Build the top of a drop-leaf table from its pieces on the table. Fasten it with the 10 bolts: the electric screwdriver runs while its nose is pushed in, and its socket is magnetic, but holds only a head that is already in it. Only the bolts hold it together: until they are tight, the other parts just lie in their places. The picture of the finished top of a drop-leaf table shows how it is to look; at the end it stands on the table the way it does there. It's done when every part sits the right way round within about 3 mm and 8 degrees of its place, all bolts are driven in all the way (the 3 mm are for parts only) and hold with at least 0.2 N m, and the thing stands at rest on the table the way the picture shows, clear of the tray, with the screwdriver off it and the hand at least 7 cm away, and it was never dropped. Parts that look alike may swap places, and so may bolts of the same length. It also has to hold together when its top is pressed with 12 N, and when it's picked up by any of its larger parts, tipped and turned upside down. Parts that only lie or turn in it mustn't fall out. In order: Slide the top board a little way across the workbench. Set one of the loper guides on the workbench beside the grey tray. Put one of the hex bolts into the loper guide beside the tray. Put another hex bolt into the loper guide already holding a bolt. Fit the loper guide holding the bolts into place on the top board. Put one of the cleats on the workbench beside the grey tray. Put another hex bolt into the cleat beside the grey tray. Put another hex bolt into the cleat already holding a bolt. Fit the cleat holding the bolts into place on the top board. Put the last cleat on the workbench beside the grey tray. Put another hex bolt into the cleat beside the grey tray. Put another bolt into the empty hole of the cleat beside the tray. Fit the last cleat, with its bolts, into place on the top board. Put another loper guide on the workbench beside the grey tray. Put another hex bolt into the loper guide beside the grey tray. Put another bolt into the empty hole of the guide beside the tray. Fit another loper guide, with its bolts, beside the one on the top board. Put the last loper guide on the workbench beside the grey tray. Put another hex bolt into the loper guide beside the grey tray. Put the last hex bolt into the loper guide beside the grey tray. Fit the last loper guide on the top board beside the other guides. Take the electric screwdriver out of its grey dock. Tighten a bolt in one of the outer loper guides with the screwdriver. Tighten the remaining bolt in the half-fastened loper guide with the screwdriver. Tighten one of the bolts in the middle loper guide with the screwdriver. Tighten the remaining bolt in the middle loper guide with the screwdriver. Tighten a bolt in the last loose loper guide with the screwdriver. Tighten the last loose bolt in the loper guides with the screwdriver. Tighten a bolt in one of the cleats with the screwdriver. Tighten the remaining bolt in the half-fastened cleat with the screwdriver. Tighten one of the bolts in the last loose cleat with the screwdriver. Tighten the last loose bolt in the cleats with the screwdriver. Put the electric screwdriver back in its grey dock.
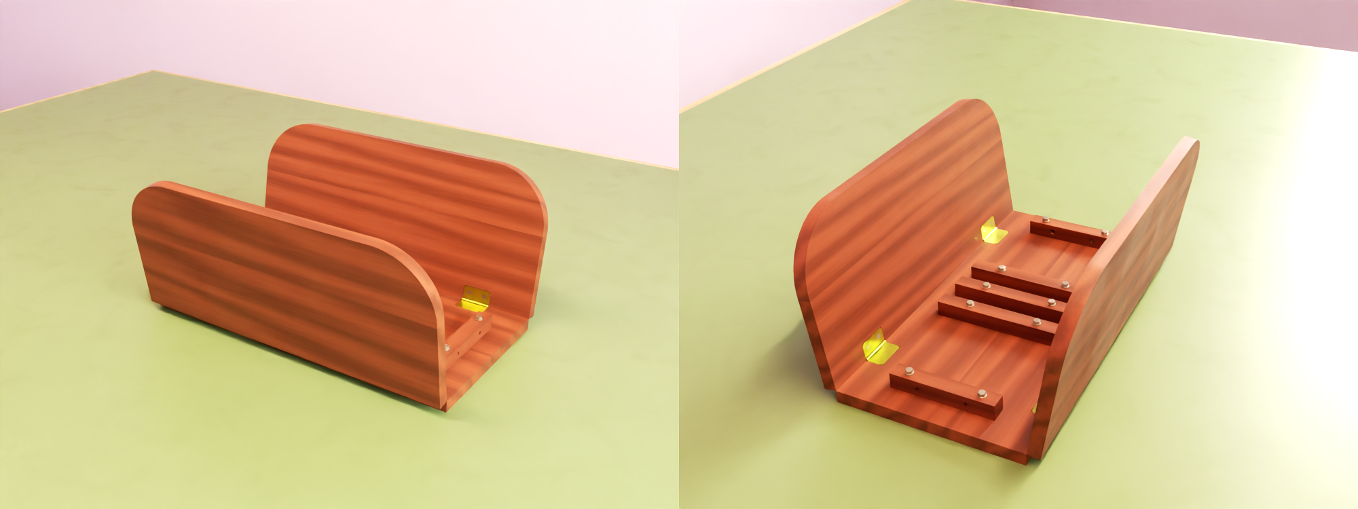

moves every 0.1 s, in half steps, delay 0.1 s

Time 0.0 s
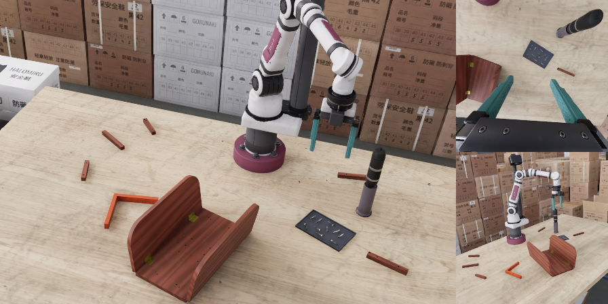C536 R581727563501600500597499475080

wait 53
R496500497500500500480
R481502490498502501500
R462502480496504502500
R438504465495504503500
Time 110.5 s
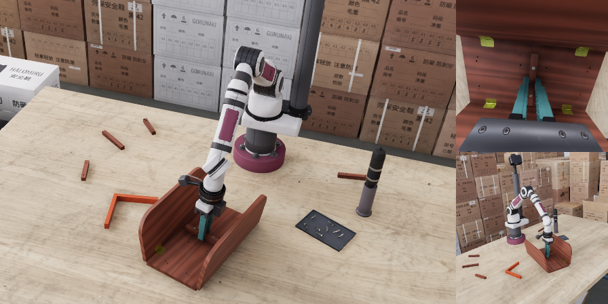C536 R503793550492600505552500586012

R499506498
R501506497
hold
R502500499
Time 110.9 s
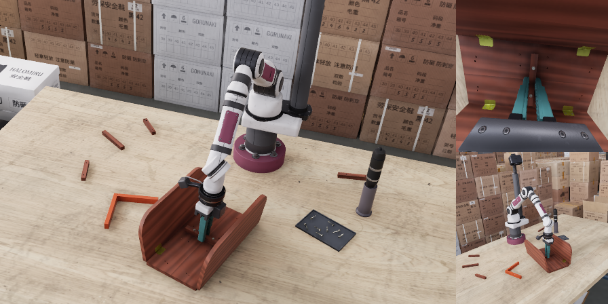C536 R503794550492600505552500586012

R503500501
R502500504
hold
R497500504
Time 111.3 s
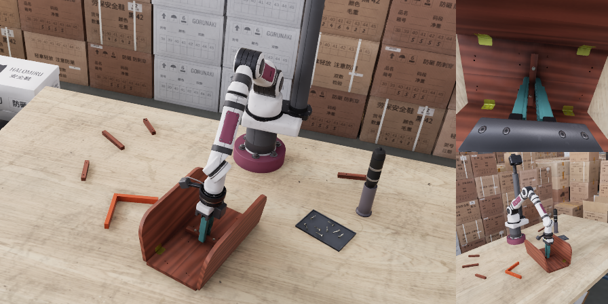C536 R504794550492600505552500586012

R496502502
R497502499
hold
R499500498
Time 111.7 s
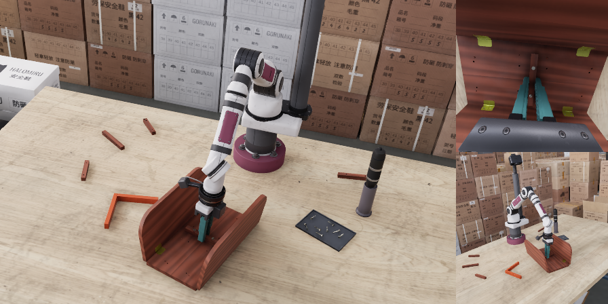C536 R503794550492600505552500586012

R501500497
hold
R502500499
hold
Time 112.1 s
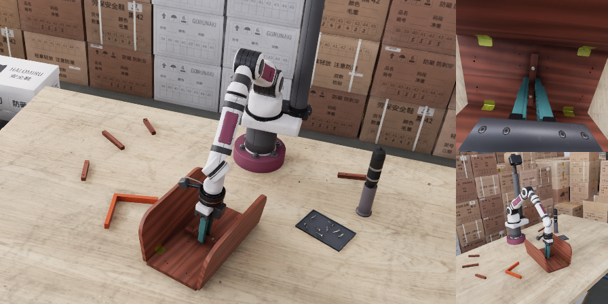C536 R503794550492600505552500586012

R503500501
hold
hold
R498502501
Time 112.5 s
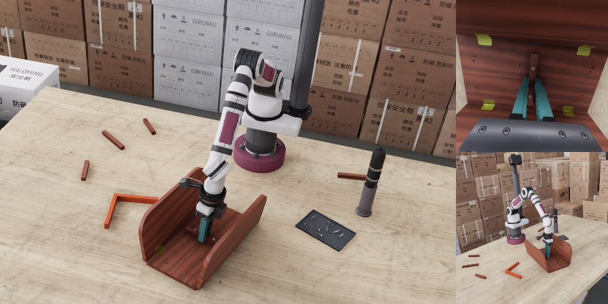C536 R504794550492600505552500586012

R498504501
R498504501
R500504500
R500504500
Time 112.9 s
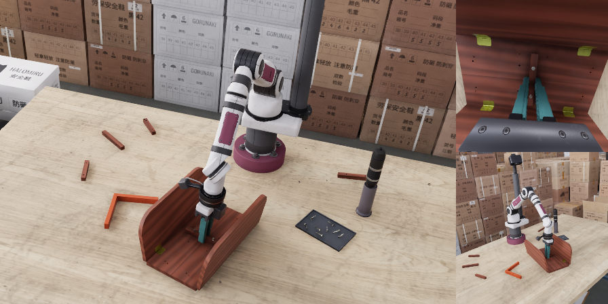C536 R503795550492600505552500586012

hold
hold
hold
hold
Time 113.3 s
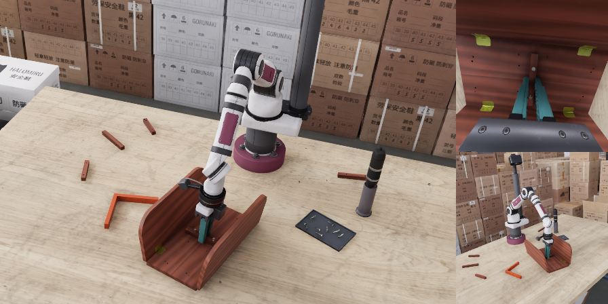C536 R504795550492600505552500586012

hold
hold
hold
hold
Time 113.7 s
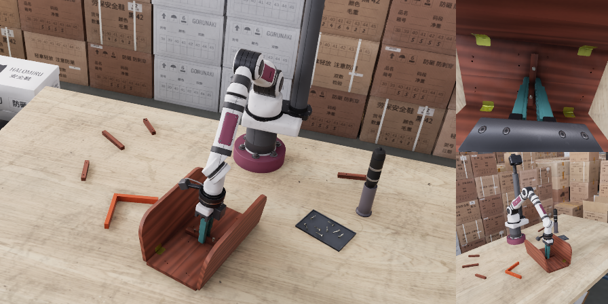C536 R504795550492600505552500586012

R500504500
R500506500
R500508500
hold
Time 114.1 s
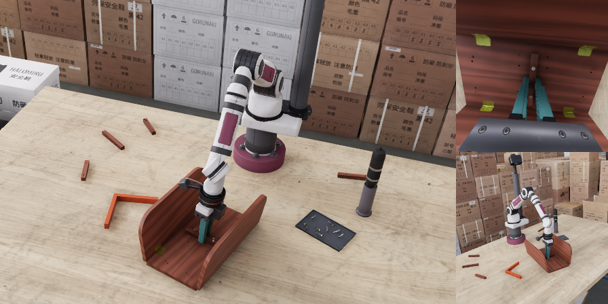C536 R504795550492600505552500586012

R498508501
hold
R498506501
hold
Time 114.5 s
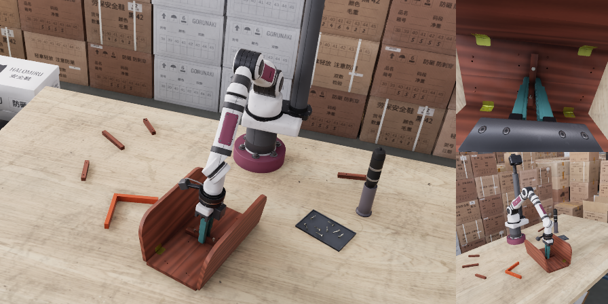C536 R504795550492600505552500586012

hold
hold
hold
hold
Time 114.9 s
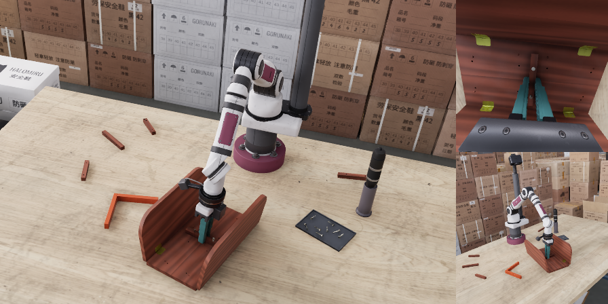C536 R504795550492600505552500586012

hold
hold
hold
hold
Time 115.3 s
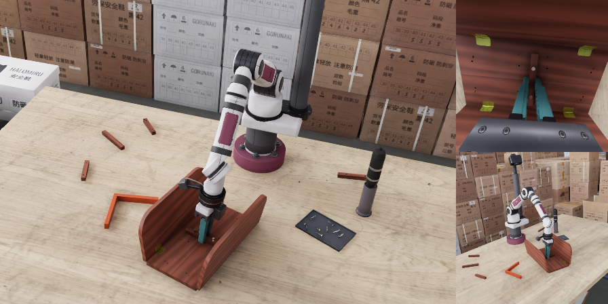C536 R504795550492600505552500586012

hold
hold
hold
hold
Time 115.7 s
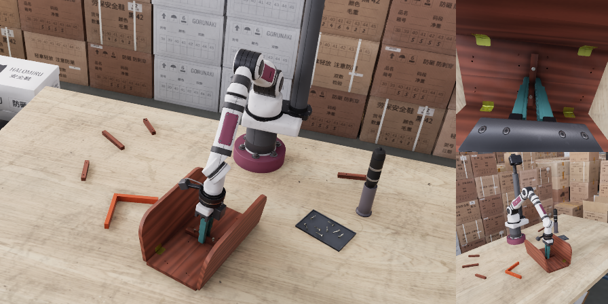C536 R503795550492600505552500586012

hold
hold
hold
hold
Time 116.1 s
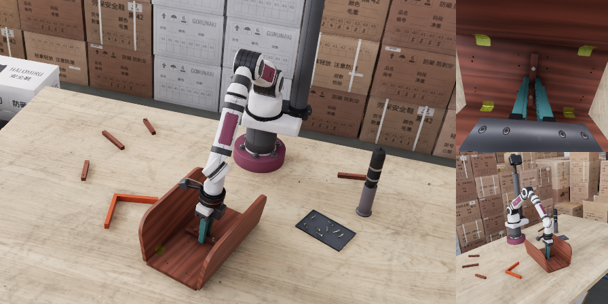C536 R503795550492600505552500586012

hold
hold
hold
hold
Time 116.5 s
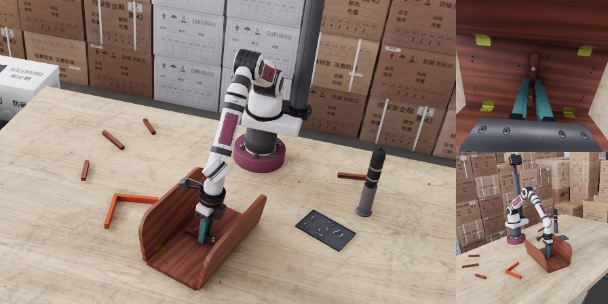C536 R503795550492600505552500586012

hold
hold
hold
hold
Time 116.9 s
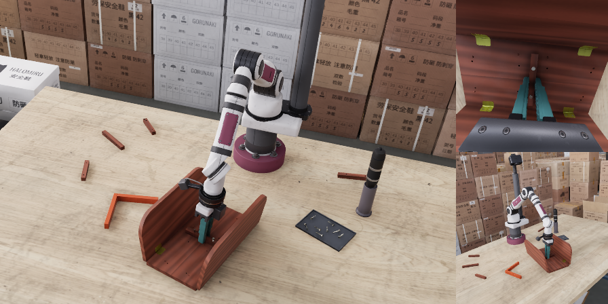C536 R503795550492600505552500586012

hold
hold
hold
hold
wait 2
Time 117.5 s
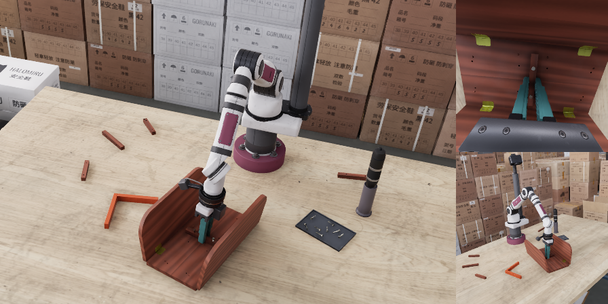C536 R503796550492600505552500586012

hold
hold
hold
hold
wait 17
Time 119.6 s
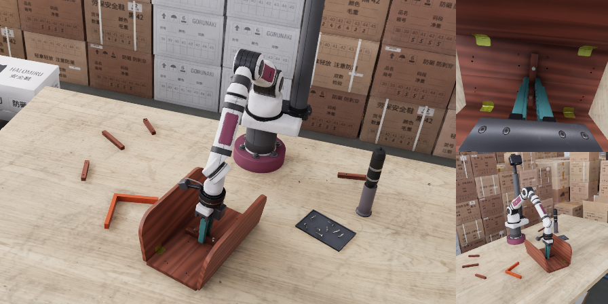C536 R503796550492600505552500586012

hold
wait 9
R498506501500500500514
R498506501500500500507
hold
